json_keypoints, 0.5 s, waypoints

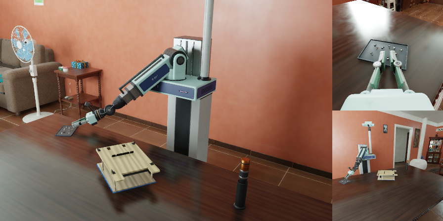R 564 -378 38, 71 -62 -34, -66 -75 0, 11. Base. Camera 1731 1055 792, -78 -52 -35, -56 83 3
{"arm": {"points": [479.6, -303.8, 78.9, 574.4, -366.6, 37.6, 554.3, -389.5, 37.6]}, "base": [0.0, 0.0, 0.000]}

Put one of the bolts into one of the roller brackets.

{"arm": {"points": [486.7, -310.7, 65.4, 581.2, -372.0, 21.1, 561.2, -395.0, 21.0]}, "base": [0.0, 0.2, 0.000]}
